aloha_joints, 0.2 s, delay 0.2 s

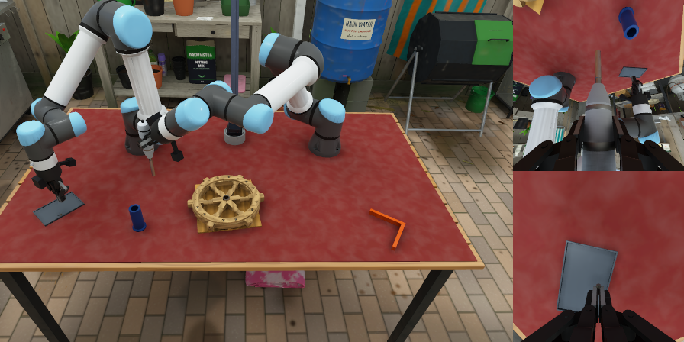R joints -43 6 128 133 90 -12, 461 -615 75, -1 0 -100, 51 86 -1, 1. L joints 35 36 55 88 41 -95, 481 -259 338, -46 -60 -65, 79 -61 0, 37. Camera 1388 25 1001, -76 5 -65, 3 100 4
[0.608, 0.636, 0.952, 1.528, 0.710, -1.649, 0.43, -0.751, 0.105, 2.226, 2.326, 1.568, -0.216, 0.02]

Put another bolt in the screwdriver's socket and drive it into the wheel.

[0.612, 0.684, 0.903, 1.532, 0.704, -1.657, 0.32, -0.701, 0.084, 2.043, 1.919, 1.512, -0.195, 0.00]
